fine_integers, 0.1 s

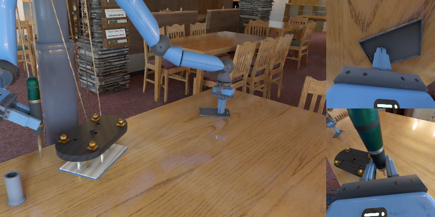R 523 -249 233, 43 77 -48, 88 -48 0, 30. L 378 632 15, 1 0 -100, -95 -32 -1, 2. Base. Camera 1291 -403 573, -74 55 -38, 58 81 3
52274,-24920,23263,-20053,-11845,-11950,2959,37827,63218,1507,-25471,18352,-131,169,0,0,0

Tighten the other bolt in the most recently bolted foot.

52507,-20030,24208,-19842,-11970,-11941,31,37829,63221,1281,-25477,18355,-156,0,-3,-4,-1
